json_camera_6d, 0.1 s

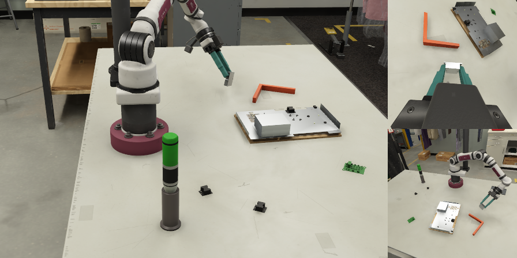R 119 -197 1807, 49 87 -9, -42 14 -90, 33. Camera 1496, 2 -88 -47
{"arm": {"position": [0.119, -0.197, 1.807], "rotation": [0.765, -0.473, -0.436, -0.422, 0.143, -0.895], "gripper": 0.033}}

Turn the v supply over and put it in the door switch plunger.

{"arm": {"position": [0.127, -0.195, 1.795], "rotation": [0.831, -0.473, -0.293, -0.308, 0.048, -0.950], "gripper": 0.025}}
